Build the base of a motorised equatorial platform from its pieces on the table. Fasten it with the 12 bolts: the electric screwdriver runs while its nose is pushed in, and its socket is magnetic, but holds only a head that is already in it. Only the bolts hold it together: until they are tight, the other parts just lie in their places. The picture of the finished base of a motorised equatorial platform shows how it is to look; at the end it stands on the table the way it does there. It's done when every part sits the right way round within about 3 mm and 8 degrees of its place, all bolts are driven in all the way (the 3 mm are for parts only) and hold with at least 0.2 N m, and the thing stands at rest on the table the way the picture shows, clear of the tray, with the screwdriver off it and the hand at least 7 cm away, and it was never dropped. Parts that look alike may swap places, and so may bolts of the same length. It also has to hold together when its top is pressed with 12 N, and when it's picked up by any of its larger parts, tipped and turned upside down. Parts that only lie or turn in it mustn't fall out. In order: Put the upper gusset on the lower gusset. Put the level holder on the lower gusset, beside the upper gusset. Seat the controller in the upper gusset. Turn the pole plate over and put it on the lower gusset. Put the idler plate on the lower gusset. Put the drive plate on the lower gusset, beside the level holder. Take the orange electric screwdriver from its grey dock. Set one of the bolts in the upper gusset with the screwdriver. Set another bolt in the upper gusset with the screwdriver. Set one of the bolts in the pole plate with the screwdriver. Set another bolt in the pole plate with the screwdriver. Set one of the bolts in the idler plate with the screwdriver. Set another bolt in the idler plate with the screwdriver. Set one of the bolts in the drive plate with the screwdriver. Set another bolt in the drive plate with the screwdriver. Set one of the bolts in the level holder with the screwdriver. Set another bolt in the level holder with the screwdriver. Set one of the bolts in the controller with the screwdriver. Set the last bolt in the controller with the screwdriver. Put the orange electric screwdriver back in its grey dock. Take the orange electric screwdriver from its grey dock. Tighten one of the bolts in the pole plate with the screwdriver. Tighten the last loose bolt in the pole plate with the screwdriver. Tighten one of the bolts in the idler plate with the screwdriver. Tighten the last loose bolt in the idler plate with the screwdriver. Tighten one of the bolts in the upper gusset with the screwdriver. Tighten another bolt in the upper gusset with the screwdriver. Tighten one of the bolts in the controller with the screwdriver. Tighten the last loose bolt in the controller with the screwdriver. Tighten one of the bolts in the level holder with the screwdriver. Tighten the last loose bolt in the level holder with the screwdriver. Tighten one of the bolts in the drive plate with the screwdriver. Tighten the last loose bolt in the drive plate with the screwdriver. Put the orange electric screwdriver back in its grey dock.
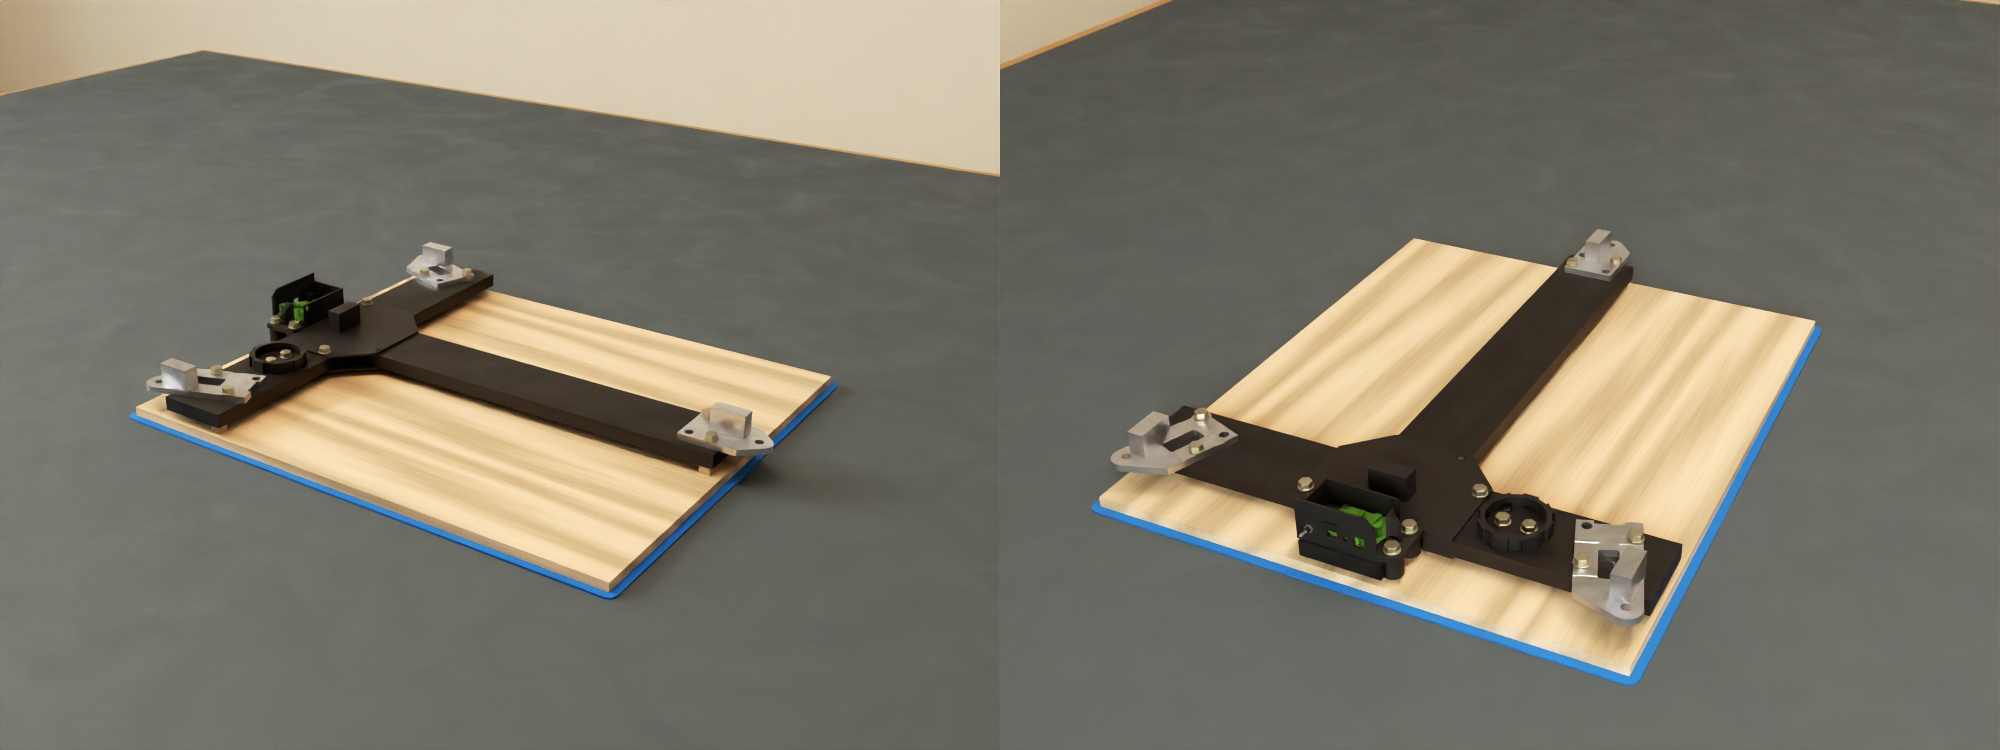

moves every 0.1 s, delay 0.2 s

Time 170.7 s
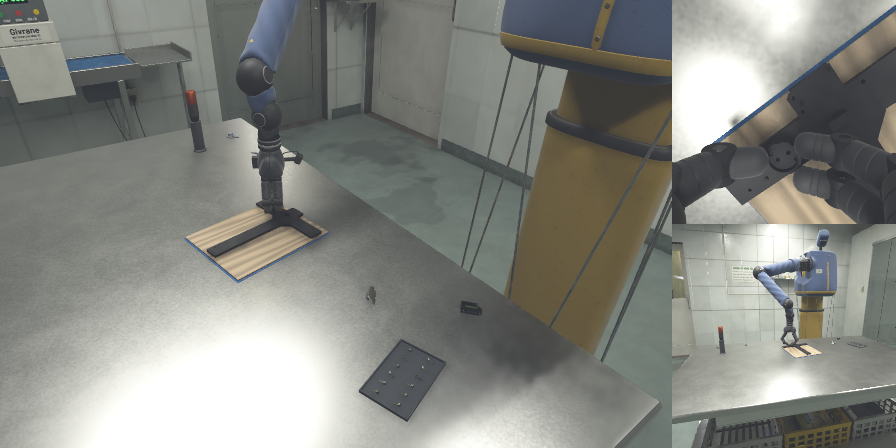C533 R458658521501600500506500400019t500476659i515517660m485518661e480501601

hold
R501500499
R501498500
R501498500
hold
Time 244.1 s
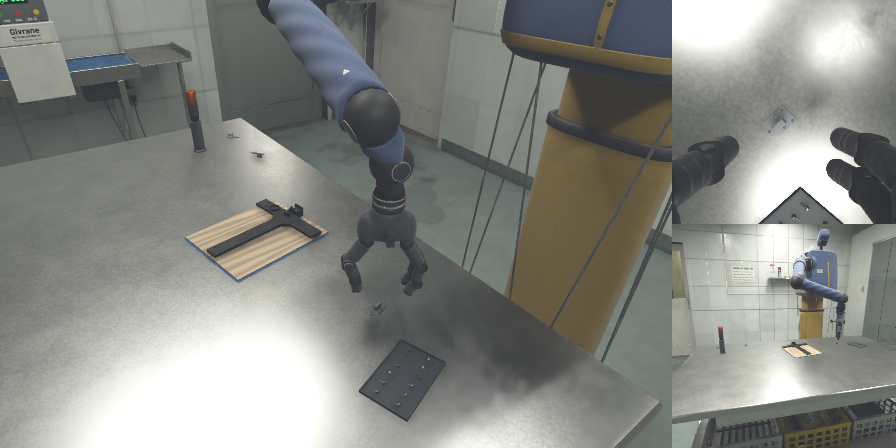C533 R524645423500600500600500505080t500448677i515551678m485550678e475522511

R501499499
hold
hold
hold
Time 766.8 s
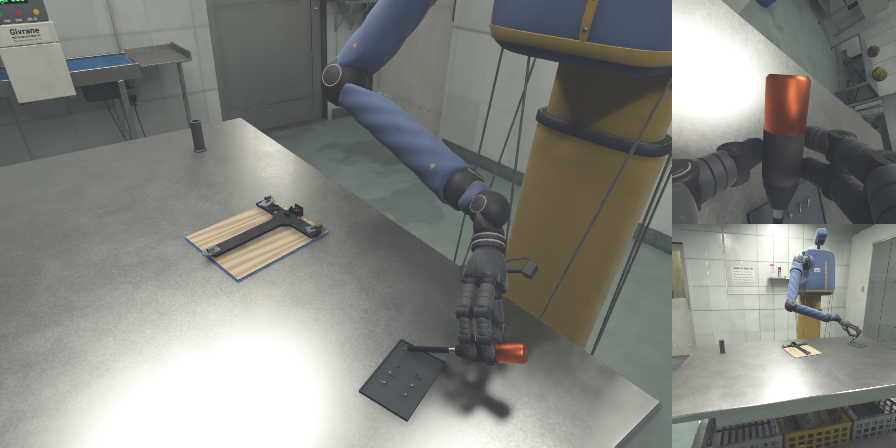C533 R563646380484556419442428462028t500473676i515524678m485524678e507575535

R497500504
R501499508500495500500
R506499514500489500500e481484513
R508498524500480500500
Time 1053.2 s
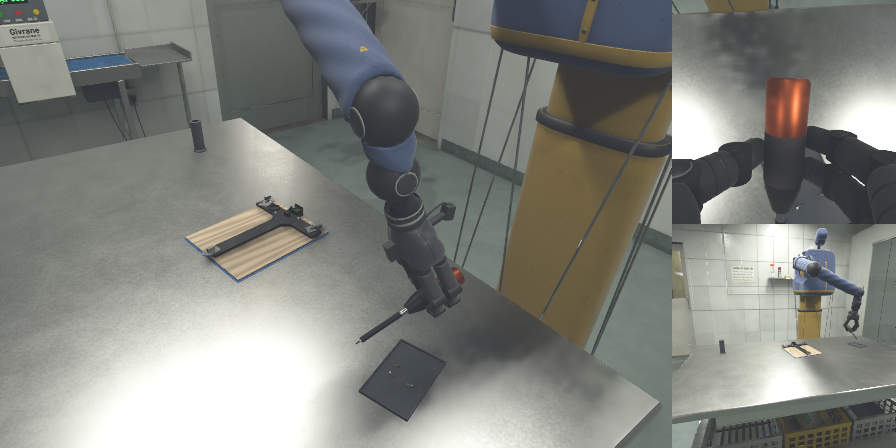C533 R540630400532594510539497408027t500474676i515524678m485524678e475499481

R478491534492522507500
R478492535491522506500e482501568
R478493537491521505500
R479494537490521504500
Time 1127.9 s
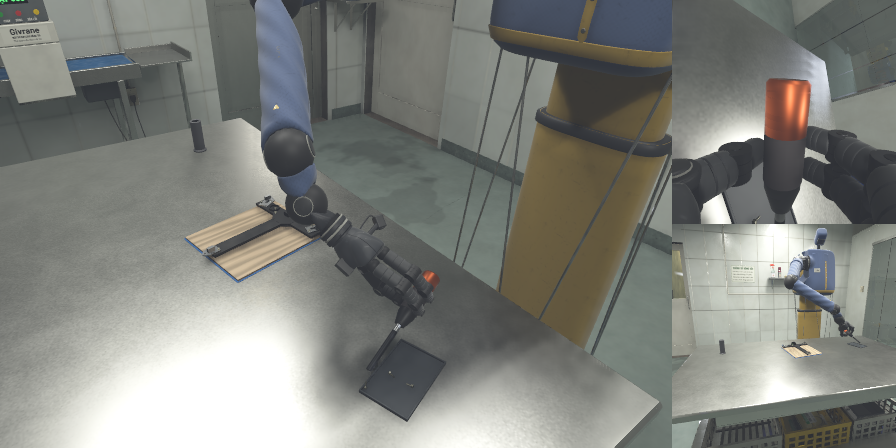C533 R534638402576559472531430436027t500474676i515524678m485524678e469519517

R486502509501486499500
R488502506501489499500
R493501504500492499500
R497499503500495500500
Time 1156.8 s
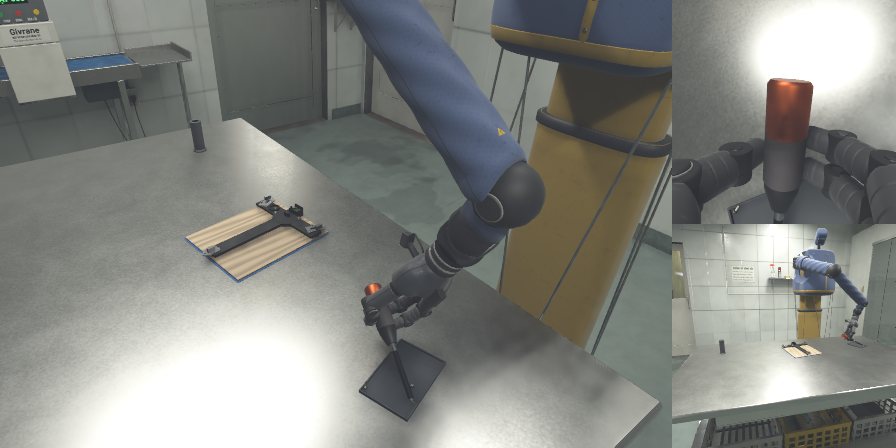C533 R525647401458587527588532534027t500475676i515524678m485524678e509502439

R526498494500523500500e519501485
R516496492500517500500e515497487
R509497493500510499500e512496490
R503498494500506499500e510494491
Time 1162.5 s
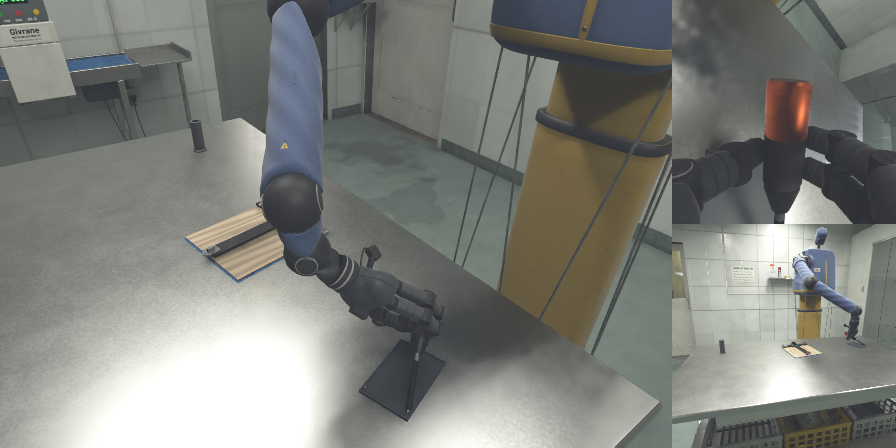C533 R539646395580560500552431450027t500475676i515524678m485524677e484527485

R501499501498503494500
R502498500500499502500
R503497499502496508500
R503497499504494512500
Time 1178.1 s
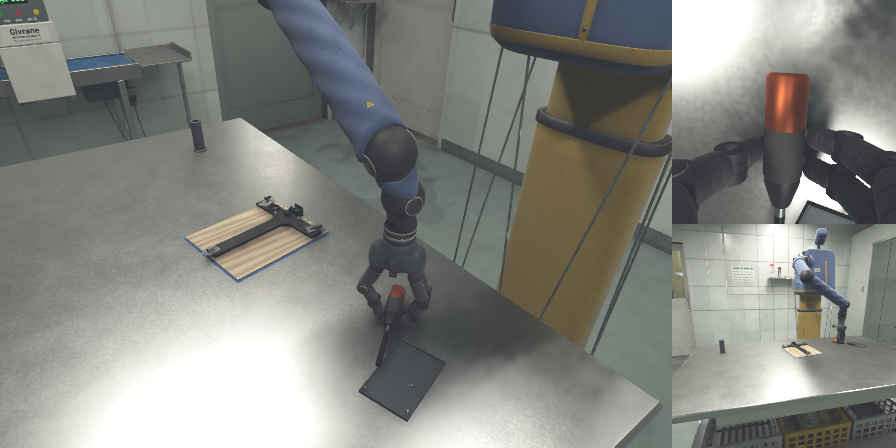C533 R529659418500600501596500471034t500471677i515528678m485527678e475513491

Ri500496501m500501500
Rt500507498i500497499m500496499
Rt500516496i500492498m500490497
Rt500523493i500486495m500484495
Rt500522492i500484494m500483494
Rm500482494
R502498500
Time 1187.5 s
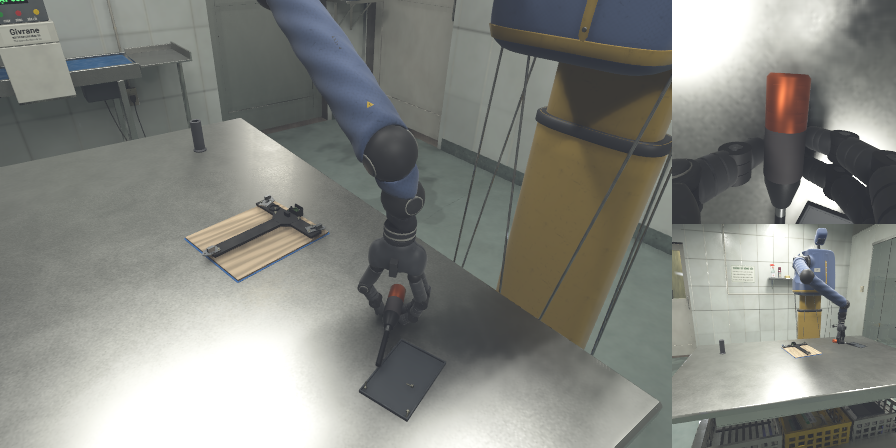C533 R529659418500600501596500471029t500474676i515525677m485525678e475513491

R506479491506500503500
R508480487509500503500
R509484482512499504500
R510486478514499505500e533492441
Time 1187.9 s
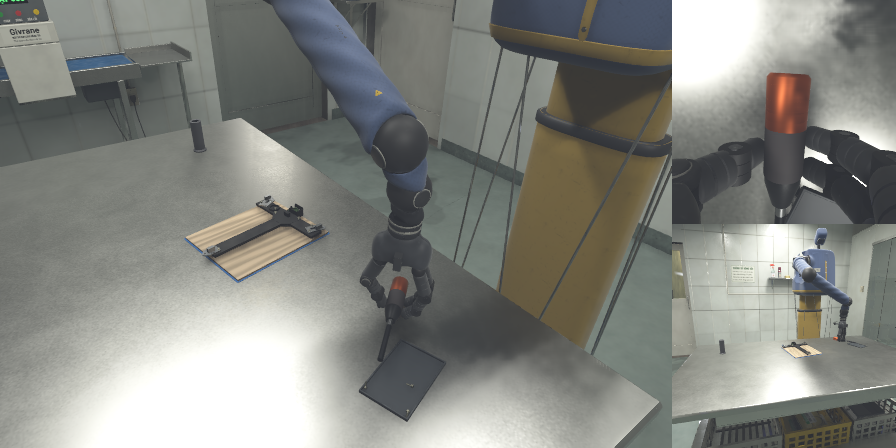C533 R530652416498600505596503471029t500474676i515525677m485525678e476509485

R512486476515499506500
R513486476515499506500
R513488476515499506500
R512490477515499506500e556497443
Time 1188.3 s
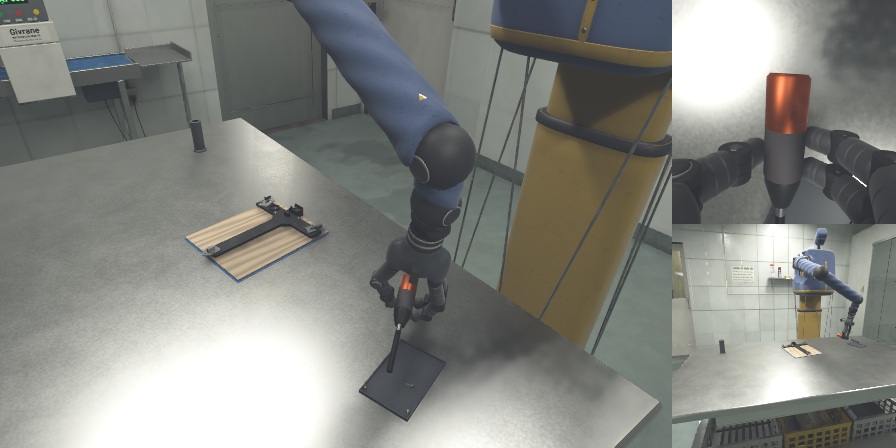C533 R534646408492597524595514474029t500474676i515525677m485525678e489506462

R512491480513499506500e555489446
R510492483510499505500e551485454
R507493488507499503500t500520493e540489467
R503494492504500502500e527492480
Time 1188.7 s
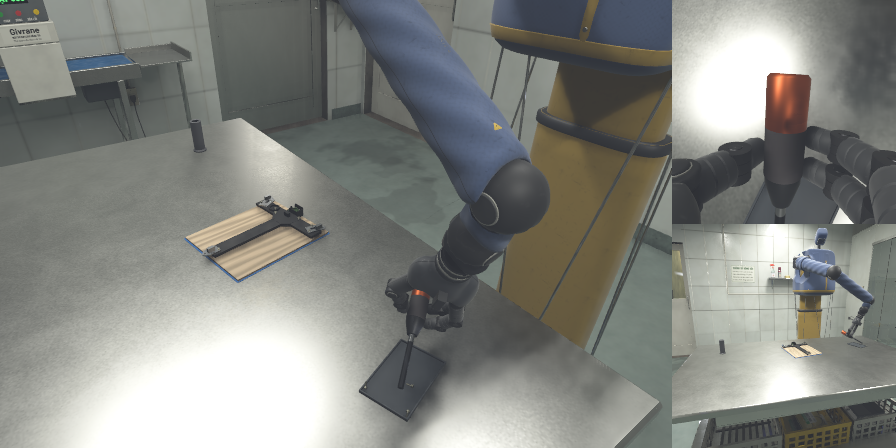C533 R538642399485589544594527479029t500474676i515525677m485525678e510503439

R502497497502500502500
hold
hold
hold
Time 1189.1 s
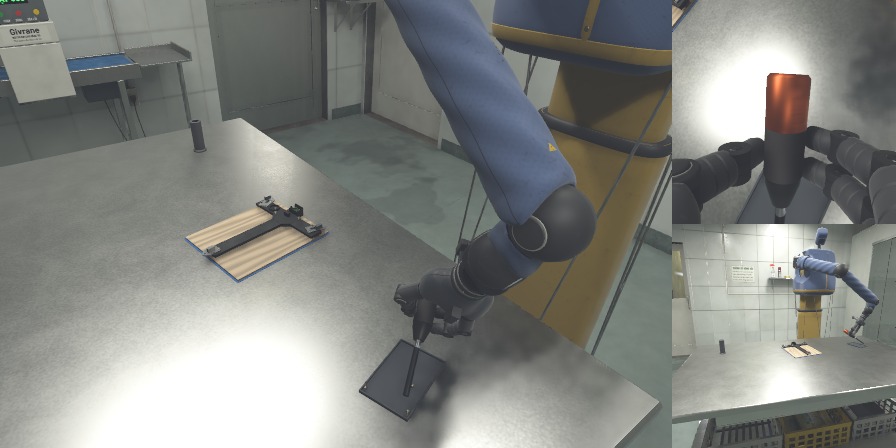C533 R540641395481584550593531482029t500474677i515525677m485525678e522500429

hold
hold
hold
hold
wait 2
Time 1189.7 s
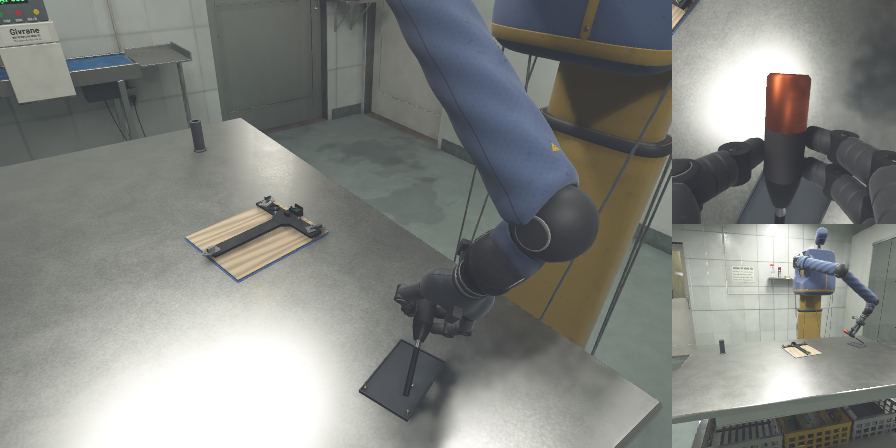C533 R540641396481584550593532482029t500474677i515525677m485525678e522500429

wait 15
R502500499
R503502496
R504504494
R504506495
R504506497
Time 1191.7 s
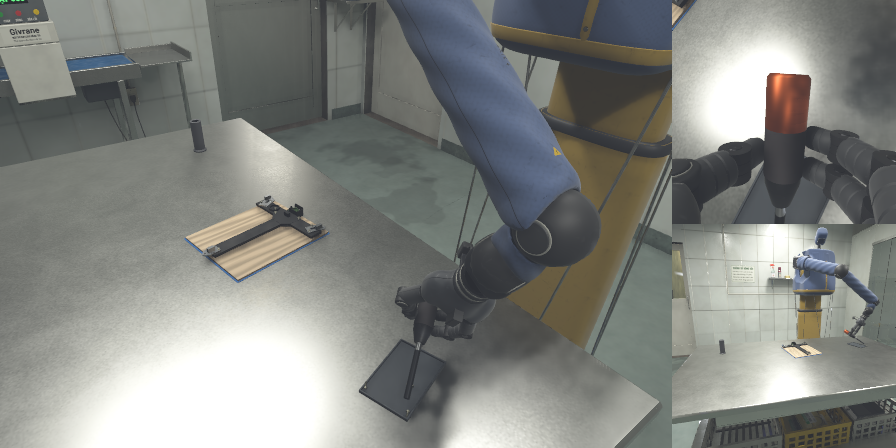C533 R540642394481584550593532482029t500474677i515525677m485525678e524500429

R503504498
R501501499
R500499499
hold
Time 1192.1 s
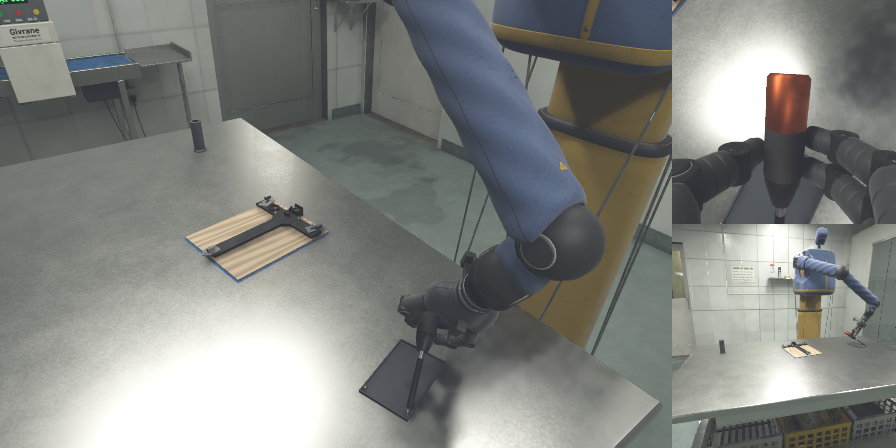C533 R542645393481584550593532482029t500474677i515525677m485525678e527504427

hold
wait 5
R500498500
R500498499
R500497499
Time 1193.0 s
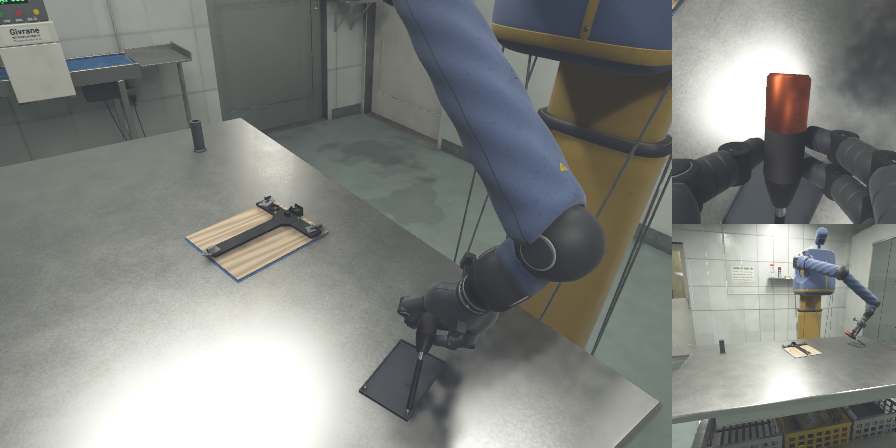C533 R541645392481584550593532482029t500474677i515525677m485525678e527504427

R500498499
R500501499
R500501499
R501496501
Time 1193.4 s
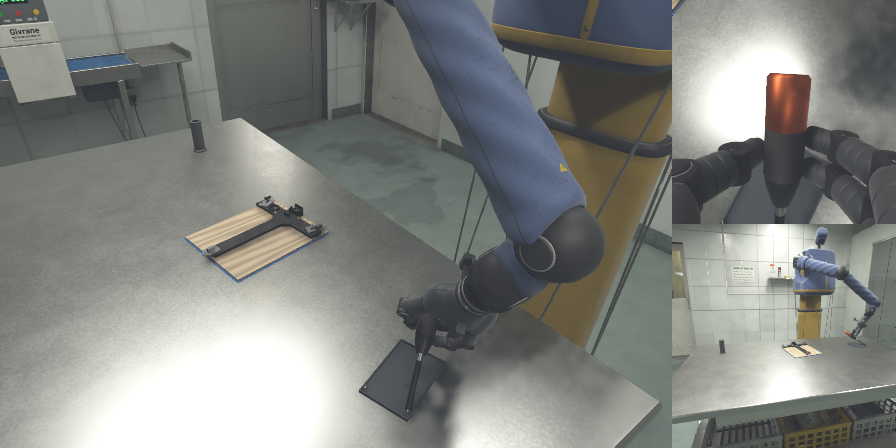C533 R541645392481584550593532482029t500474677i515525677m485525678e528504427

hold
hold
hold
R501498500
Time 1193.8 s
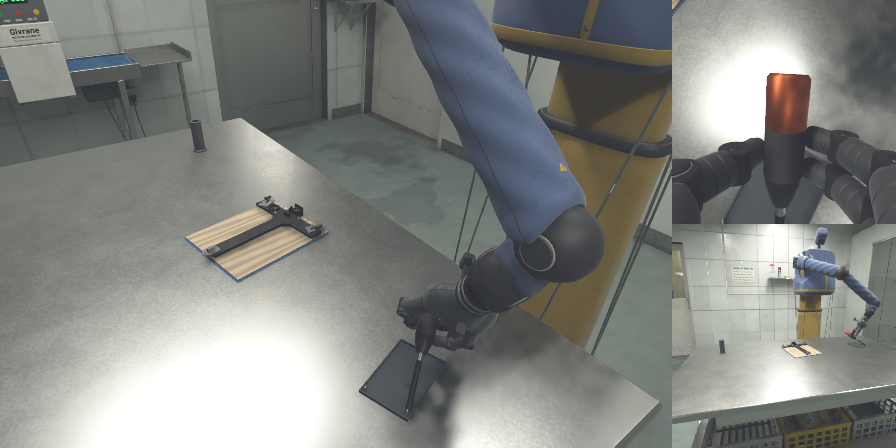C533 R541645392481584550593532482029t500474677i515525677m485525678e528504427

hold
hold
hold
hold
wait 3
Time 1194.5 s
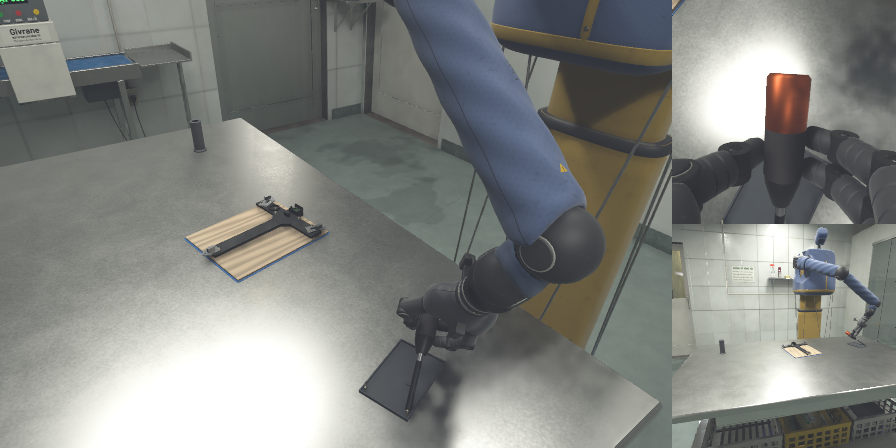C533 R541645392481584550593532482029t500474677i515525677m485525678e528504427

hold
hold
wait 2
R499497501499499498500
R495497503496498495500
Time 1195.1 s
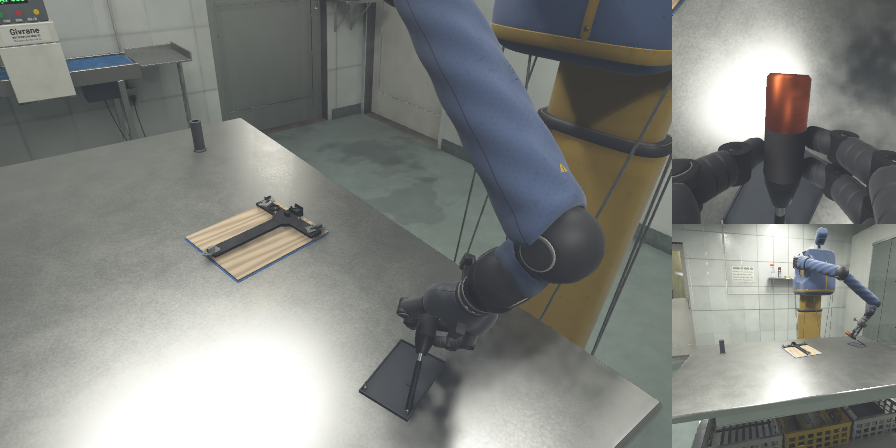C533 R541645392481584550593532482029t500474677i515525677m485525678e528504427

R493498504494500491500
R495498503494504487500
R497497502494507485500
R498498501495507484500
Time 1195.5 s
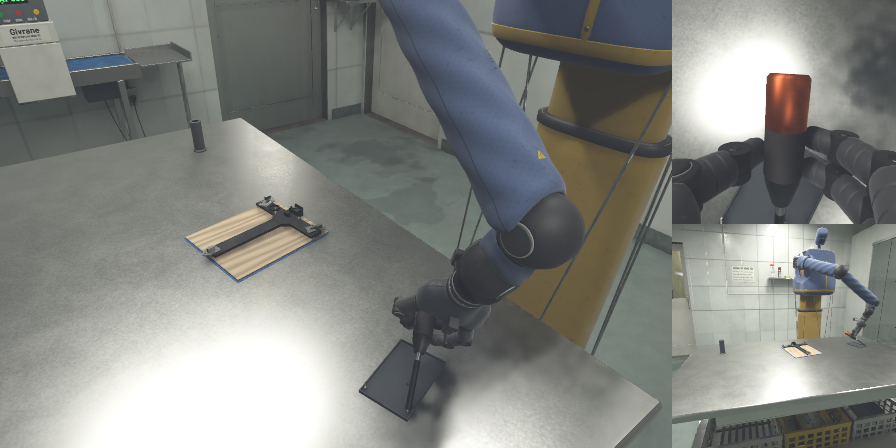C533 R539645392487588546595524482029t500474677i515525677m485525678e519502432

R498498501495508484500
R499498501495508484500
R498498501495508484500
R499498500495508484500
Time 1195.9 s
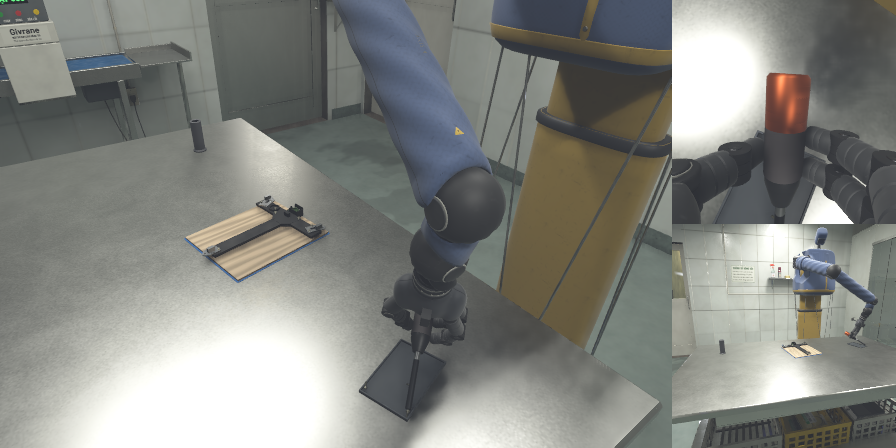C533 R539645393514591538595498469029t500474677i515525677m485525678e501504448

R498498501495508484500
R498499501495508484500
R498500501495508484500
R499500502495508484500
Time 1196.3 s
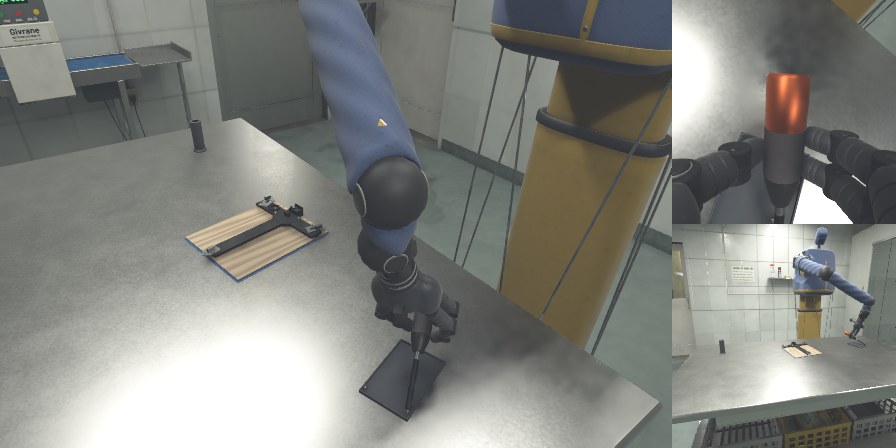C533 R538645393536588530589477461029t500474677i515525677m485525678e494508458

R499499501495507485500
R500499501495507485500
R500500501495508484500e496518519
R499501501495508484500
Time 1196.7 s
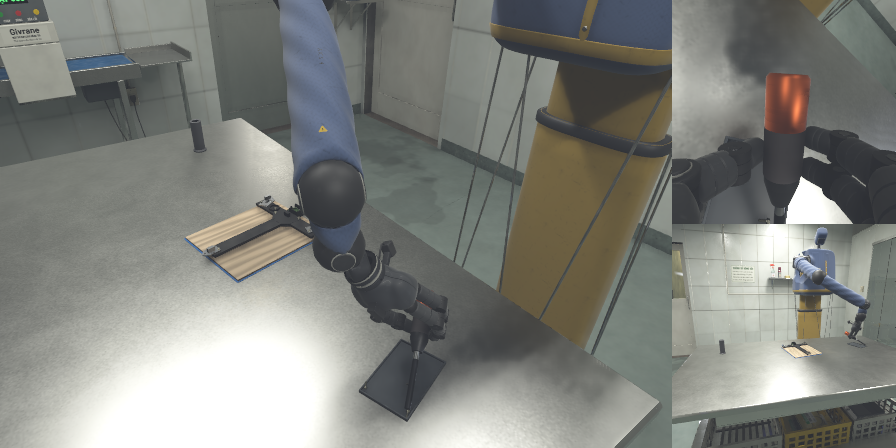C533 R538645393558579519576454455029t500473677i515525677m485525678e487515470

R499500501495508484500
R499500502496508484500
R500500501496507486500t500521492
R500500501496506489500
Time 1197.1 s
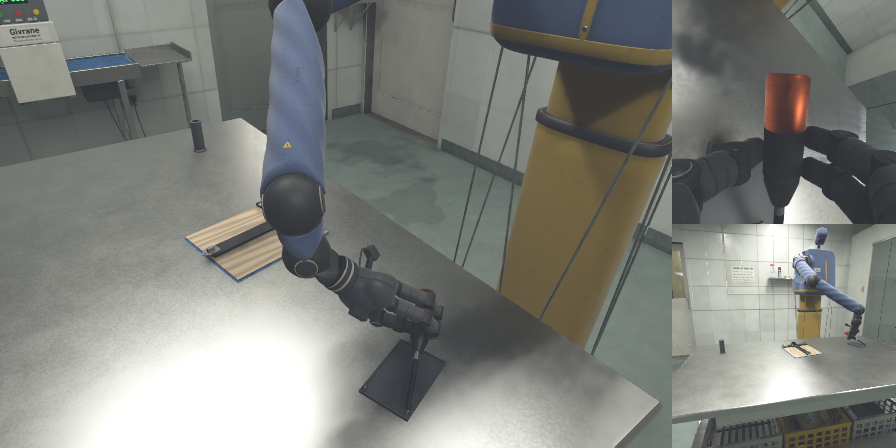C533 R537645393577564506558435451029t500473677i515525677m485525678e486523479

R501499500498504494500
R502498500500500501500
R502497499502496508500
R502496498504494511500
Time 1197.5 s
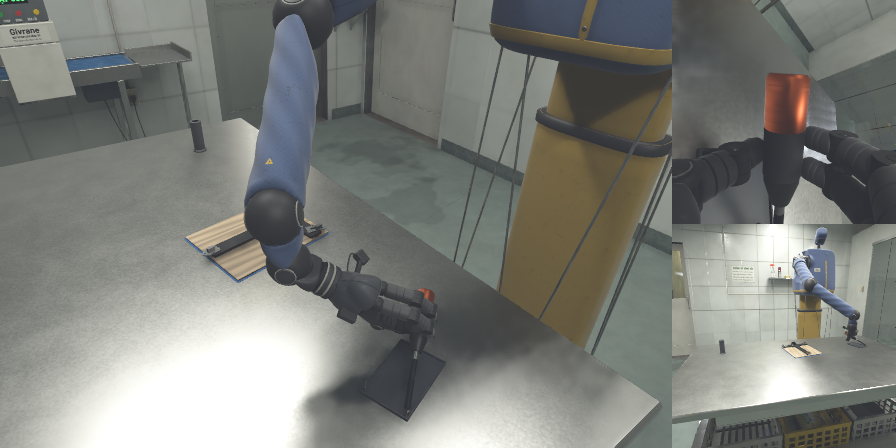C533 R537645393586551496542424450029t500473677i515525677m485525678e486530484

R503497498504494513500
R503497498504494514500
R502497499504494513500
R502497499503494511500
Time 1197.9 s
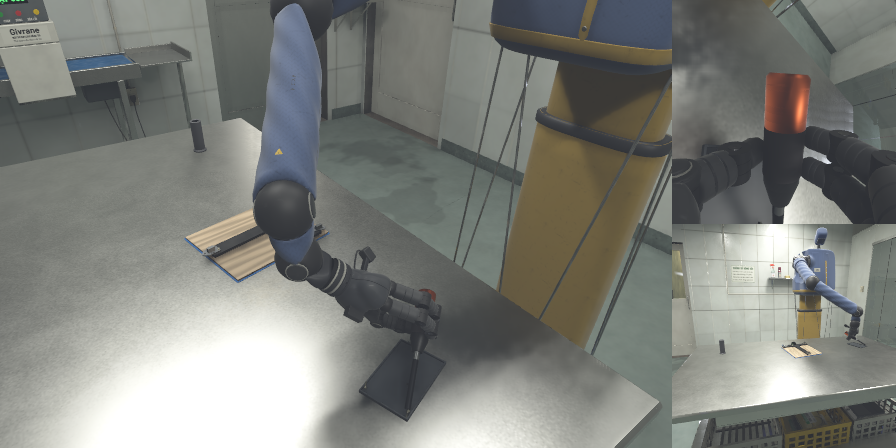C533 R538645393578562505556433450029t500473677i515525677m485525678e486524480

R502497499502496508500
R501496500501498504500
R500494502
R500493505
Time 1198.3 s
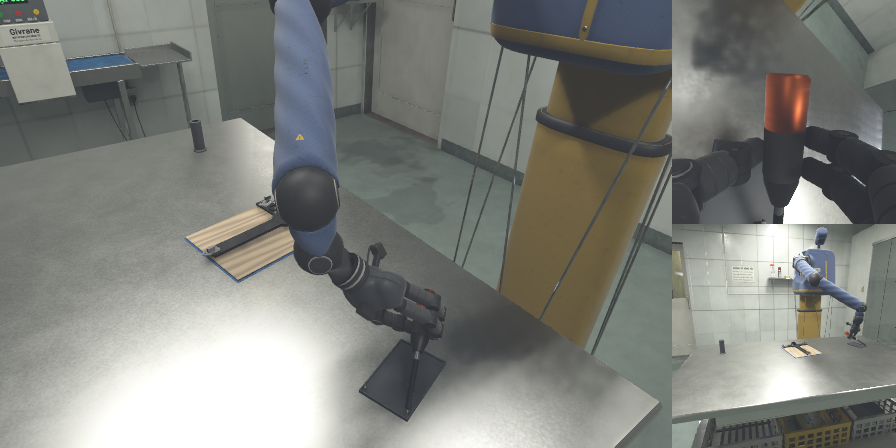C533 R538645393567573513569445452029t500473677i515525677m485525678e486518475

R499492508
R497493511
R497495511
R498497508501500500500
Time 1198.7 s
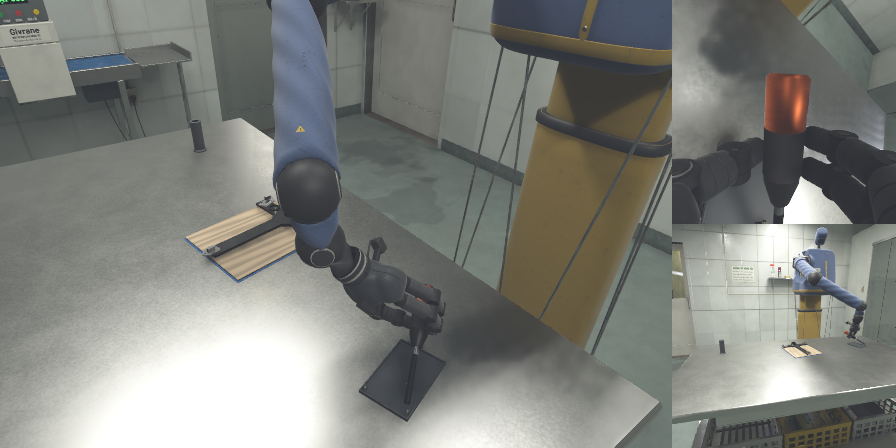C533 R537643395566574514570446453029t500473677i515525677m485525678e484517477

R498497505
hold
hold
hold
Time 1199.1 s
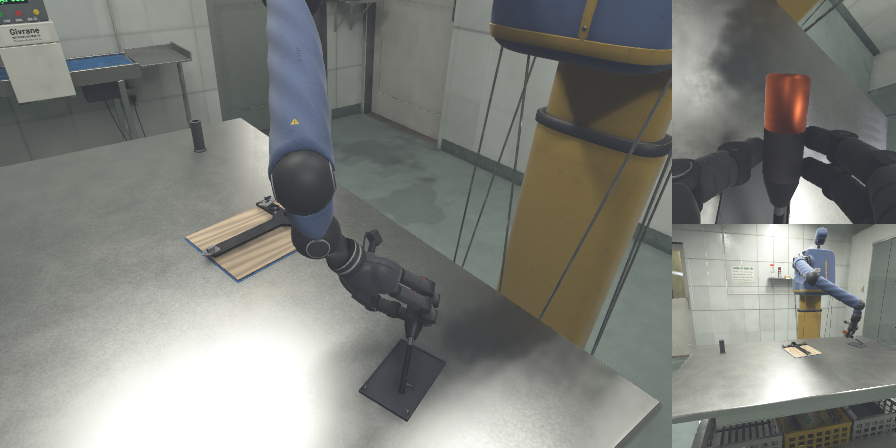C533 R535642399566574514570447452029t500473677i515525677m485525678e482516480

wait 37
Rt500522492
hold
hold
hold
hold
hold
hold
hold
hold
hold
hold
hold
hold
hold
hold
hold
Ri500485495
hold
hold
hold
hold
hold
hold
hold
hold
hold
hold
hold
hold
hold
hold
hold
hold
hold
hold
hold
hold
hold
Rm500484494
hold
hold
hold
hold
hold
hold
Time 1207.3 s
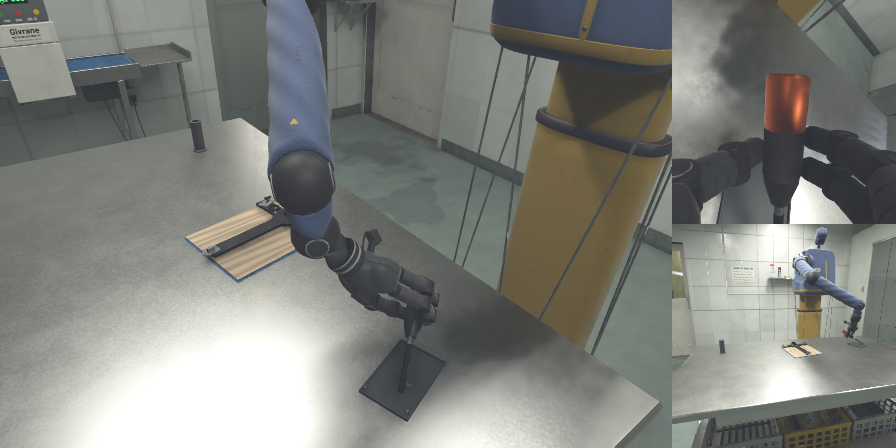C533 R535642399566574514570447452029t500473677i515525677m485525678e482516480

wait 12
R501496501
R501492501
R501489500500500501500
R502487499500499503500
R502487499500498505500
R502487499501497507500
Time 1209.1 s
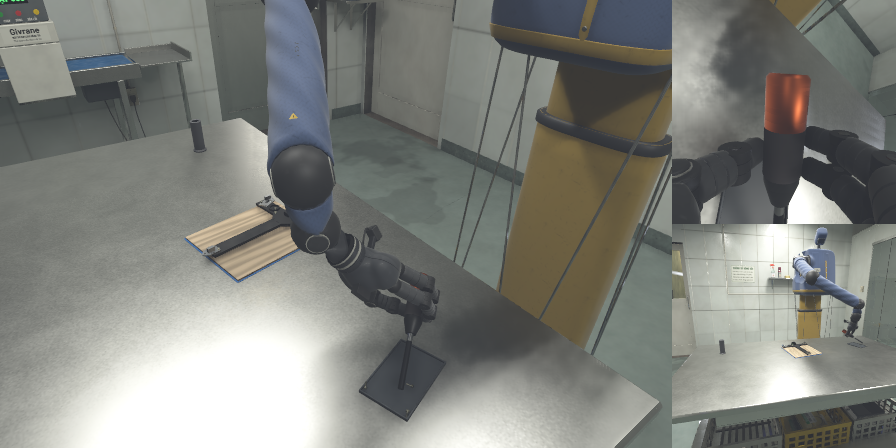C533 R535639399566574514570447452029t500473677i515525677m485525678e481515481

R503492499502495509500
R503496498502494512500
R504499497502494513500e508483477
R503500498502494514500
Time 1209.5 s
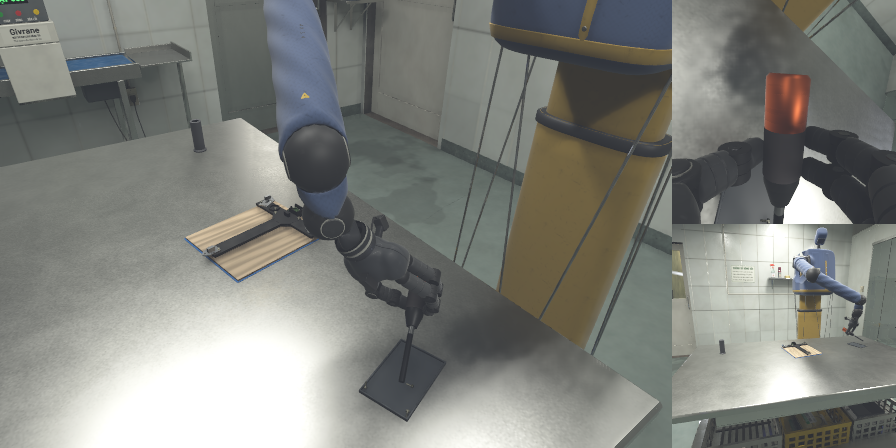C533 R536635399557580518577455455029t500473677i515525677m485525678e480509478

R503500497502494514500m500484495
R503500498503494514500
R504501497504493514500
R505501498504493514500
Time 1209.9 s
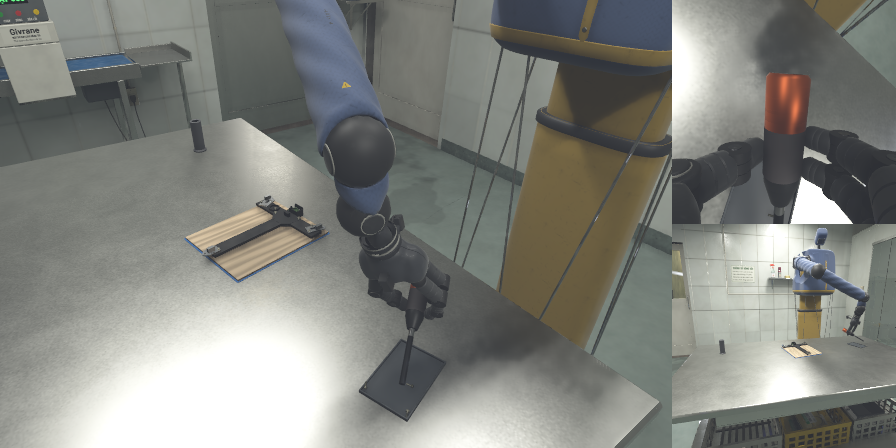C533 R536637398538589525588473462029t500473677i515525677m485525678e484503469

R505501498504493514500
R504501498504493514500e528488464
R504501498505493513500e534482459
R504500498505494513500
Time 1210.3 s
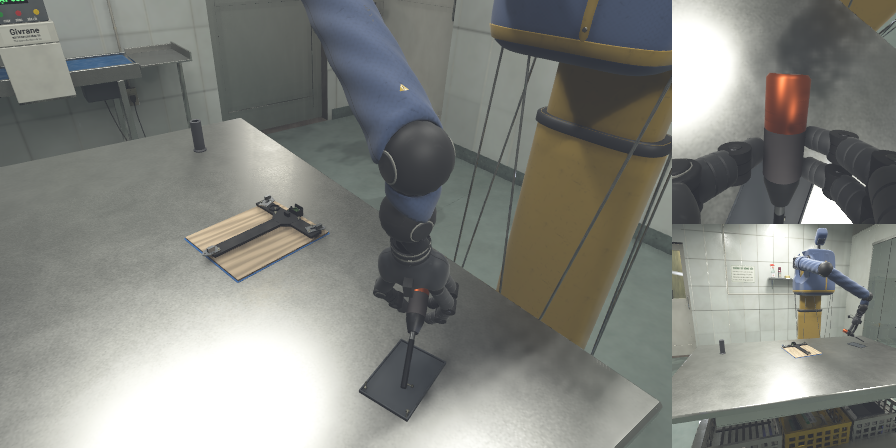C533 R537638398517593533595494470029t500473677i515525677m485525678e492499456

R504500497505494513500e537495465
R503501497505493513500
R503501498505494512500
R503501499504495510500
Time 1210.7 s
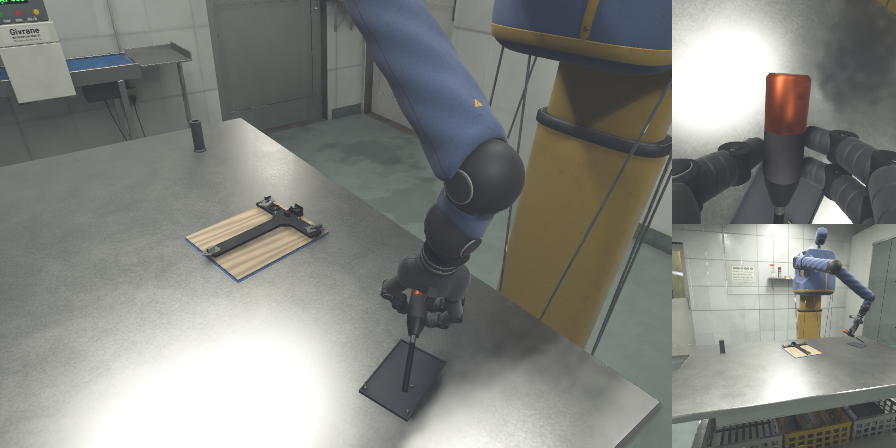C533 R537639397493591541597517481029t500473677i515525677m485525678e510493437

R503500499503496507500
R502499500502498505500
hold
R501499501
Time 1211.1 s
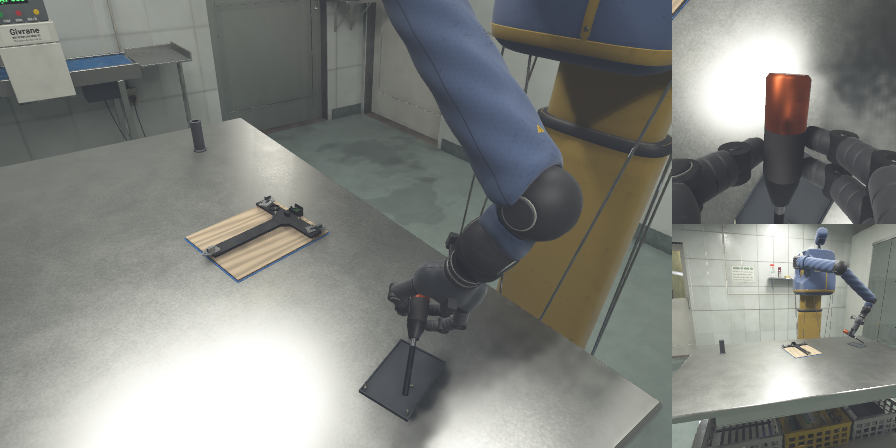C533 R537640396479587545595529488029t500474677i515525677m485525678e518494431

hold
hold
hold
hold
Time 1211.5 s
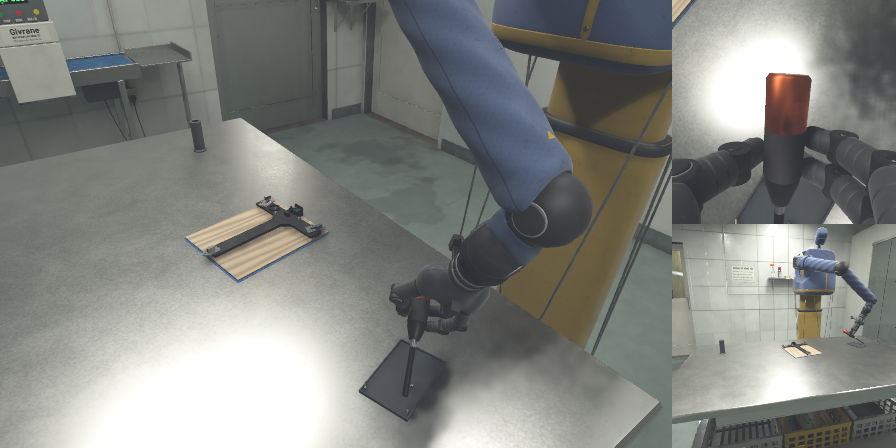C533 R538641396477586545594531489029t500474677i515525677m485525678e520495430

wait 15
R501498500
R503501497
R504504496
R505506496
R504506497
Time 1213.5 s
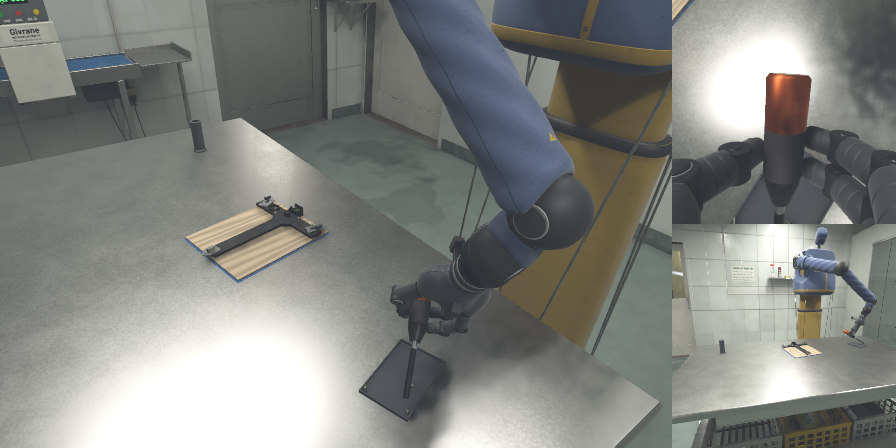C533 R538641395477586545595531489029t500474677i515525677m485525678e520495429

R503505498
R502502498
R501500498
hold
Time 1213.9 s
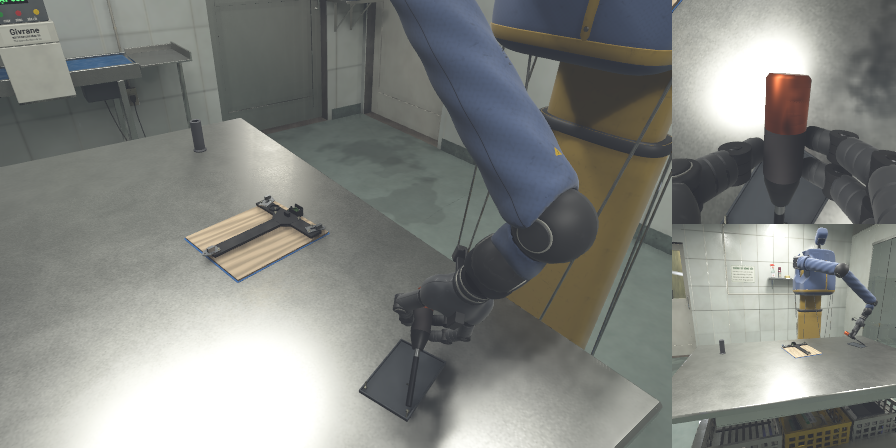C533 R539645394477586546594531489029t500474677i515525677m485525678e523499428

hold
R501497500
hold
hold
hold
